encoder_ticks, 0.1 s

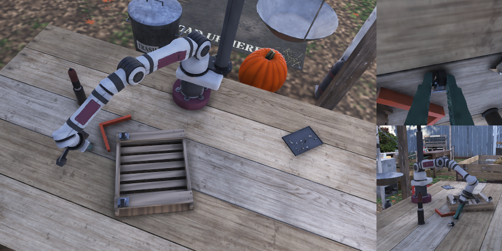R joints 26 73 45 -47 94 143, 405 -288 21, -38 -16 -91, -15 -96 23, 19. Camera 806 200 986, -54 -13 -83, -33 94 7
2349,2878,2565,1512,3118,3676,19

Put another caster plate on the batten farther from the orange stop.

2350,2874,2568,1512,3119,3675,0
